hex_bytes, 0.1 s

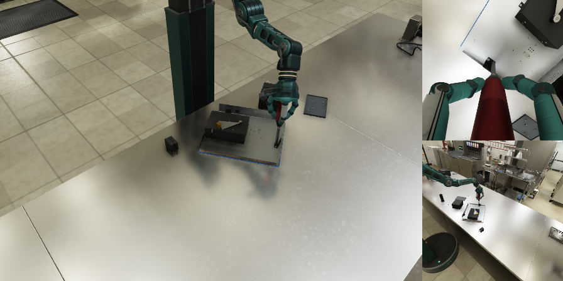R 253 776 926, 1 100 -1, 12 1 99, 28, tips 0 -22 152, 21 12 151, -19 11 152. Base. Camera 932, 0 69 72, 100 0 0

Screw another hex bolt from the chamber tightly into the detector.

800800800800800800E8C800800800800800800800800800800800800
